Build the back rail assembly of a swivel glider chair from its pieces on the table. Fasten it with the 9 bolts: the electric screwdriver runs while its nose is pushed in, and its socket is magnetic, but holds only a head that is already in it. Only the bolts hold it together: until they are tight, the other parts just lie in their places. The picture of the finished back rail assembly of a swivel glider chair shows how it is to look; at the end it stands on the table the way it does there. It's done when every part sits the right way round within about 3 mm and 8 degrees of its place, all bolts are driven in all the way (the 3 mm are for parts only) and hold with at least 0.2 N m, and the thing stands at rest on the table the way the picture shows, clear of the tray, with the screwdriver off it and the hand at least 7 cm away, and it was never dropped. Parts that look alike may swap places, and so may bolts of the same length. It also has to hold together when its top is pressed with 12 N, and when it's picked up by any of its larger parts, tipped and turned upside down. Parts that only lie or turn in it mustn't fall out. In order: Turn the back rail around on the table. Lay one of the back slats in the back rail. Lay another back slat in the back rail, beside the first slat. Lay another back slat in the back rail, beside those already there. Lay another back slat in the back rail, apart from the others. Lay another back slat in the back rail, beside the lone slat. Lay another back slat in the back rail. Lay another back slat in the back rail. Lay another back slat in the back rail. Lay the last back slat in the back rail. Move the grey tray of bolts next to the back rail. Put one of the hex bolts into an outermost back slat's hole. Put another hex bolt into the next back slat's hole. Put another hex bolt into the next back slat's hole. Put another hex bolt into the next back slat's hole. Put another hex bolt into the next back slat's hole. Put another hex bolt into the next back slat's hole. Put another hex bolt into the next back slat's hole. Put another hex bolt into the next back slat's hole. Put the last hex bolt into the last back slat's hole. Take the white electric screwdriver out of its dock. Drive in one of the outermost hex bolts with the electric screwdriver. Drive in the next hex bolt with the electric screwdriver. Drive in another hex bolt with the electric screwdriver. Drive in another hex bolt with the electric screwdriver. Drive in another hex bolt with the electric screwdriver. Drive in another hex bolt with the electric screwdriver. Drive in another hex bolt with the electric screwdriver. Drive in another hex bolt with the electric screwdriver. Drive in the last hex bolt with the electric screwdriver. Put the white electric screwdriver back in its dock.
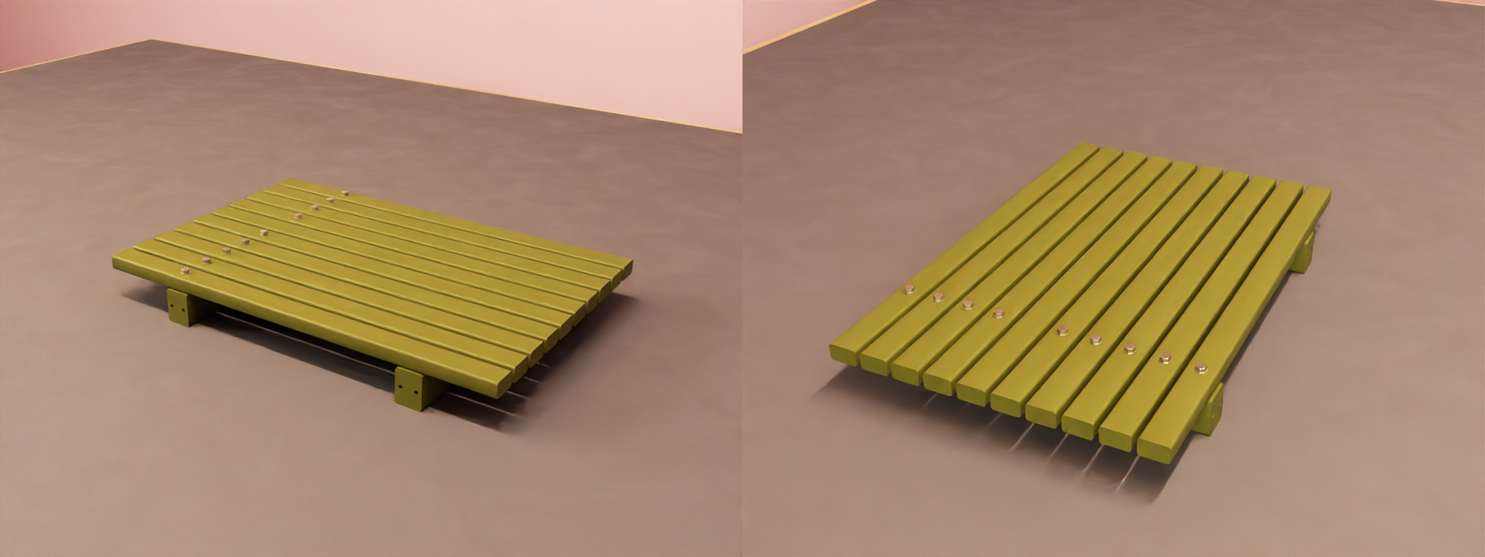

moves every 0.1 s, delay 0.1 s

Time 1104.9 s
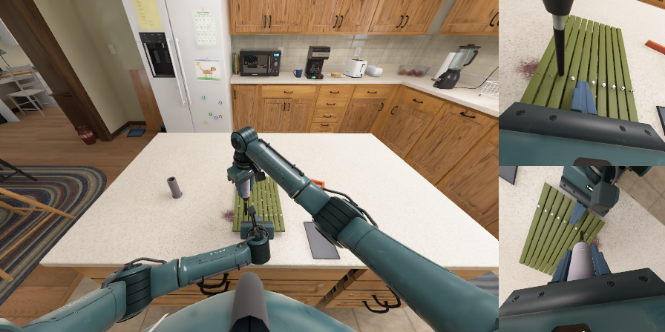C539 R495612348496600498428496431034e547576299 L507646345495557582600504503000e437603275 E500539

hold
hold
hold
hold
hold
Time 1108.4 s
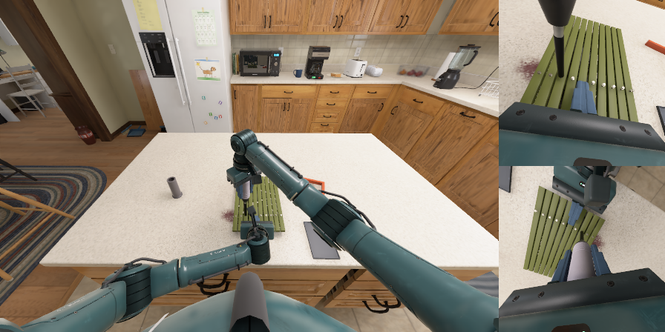C539 R494614349496600499418497442034e546577298 L507646345495557582600504503000e437603275 E500539

R499501500499519500500
R500501500499519500500
R500501500500519500500
R500502500500519500500
R500501500499520500500
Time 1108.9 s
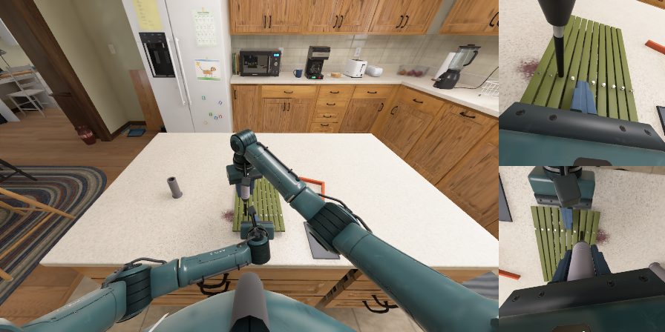C539 R494614350497600501403497475034e544579297 L507646345496557582600504503000e437603275 E500539

R500501501499515500500
R500501500500507500500
hold
hold
hold
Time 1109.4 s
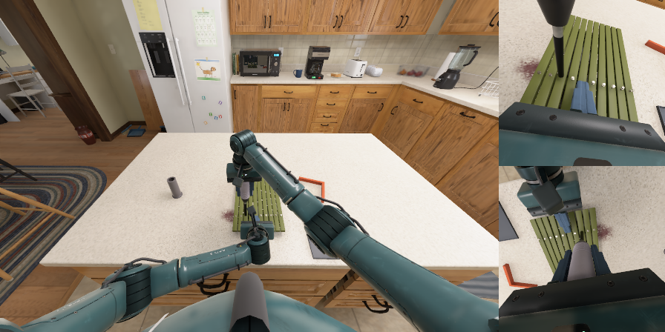C539 R494614350497600502400497496034e543580296 L507646345496557582600504503000e437603275 E500539

R500501501499499500500
R500503501499493500500
R500504500499485500500
R500504500500481500500
R500503500499480500500
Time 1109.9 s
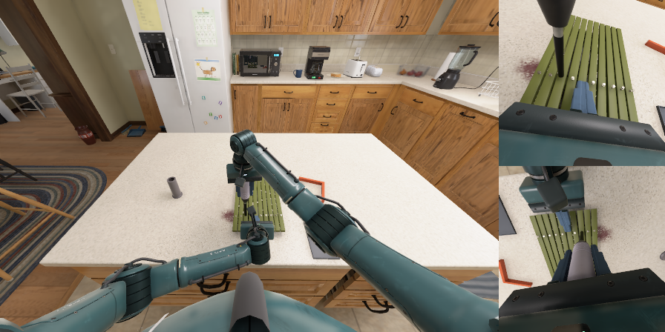C539 R494614350497600501401497485034e543579296 L507646345496557582600504503000e437603275 E500539

R501503500499480500500
R501504500499480500500
R501505500500480500500
R501504500499480500500
R501504500499481500500
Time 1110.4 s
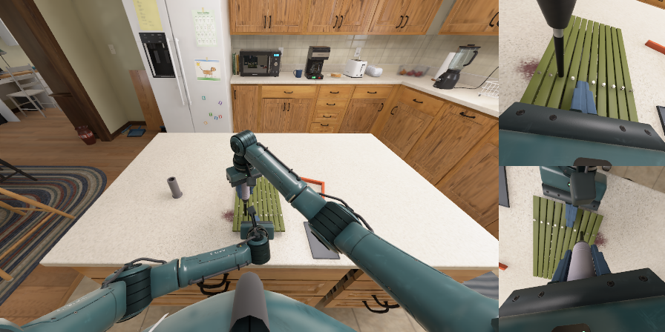C539 R494615349496600500413497451034e546578297 L507646345496557582600504503000e437603275 E500539

R501505500499482500500
R500505500500487499500
R500504500
hold
R501504500499500500500
